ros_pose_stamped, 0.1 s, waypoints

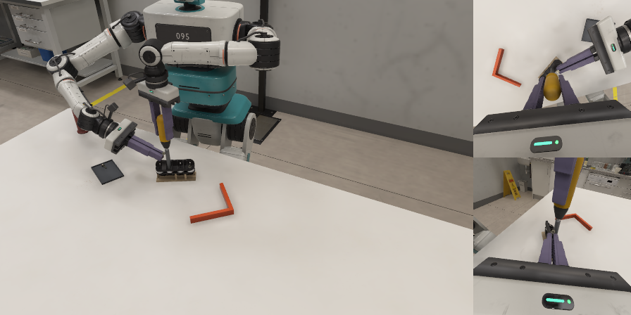R 419 5 85, -5 91 -42, 100 6 0, 4. L 426 39 182, 0 -1 -100, -36 -93 1, 36. Base. Camera 1291 561 799, -77 -25 -59, -30 95 -2
right_pose: {position: {x: 0.4187, y: 0.0050, z: 0.0850}, orientation: {x: -0.577, y: -0.613, z: -0.370, w: 0.393}}
right_gripper: {position: 0.0037}
left_pose: {position: {x: 0.4259, y: 0.0395, z: 0.1823}, orientation: {x: 0.984, y: -0.181, z: 0.002, w: 0.004}}
left_gripper: {position: 0.0356}
base: {forward: 0.0000, left: 0.0000, turn_left: 0.000}

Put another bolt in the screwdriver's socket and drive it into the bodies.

right_pose: {position: {x: 0.4191, y: 0.0051, z: 0.0826}, orientation: {x: -0.579, y: -0.614, z: -0.367, w: 0.392}}
right_gripper: {position: 0.0003}
left_pose: {position: {x: 0.4258, y: 0.0400, z: 0.1742}, orientation: {x: 0.983, y: -0.181, z: -0.001, w: 0.005}}
left_gripper: {position: 0.0000}
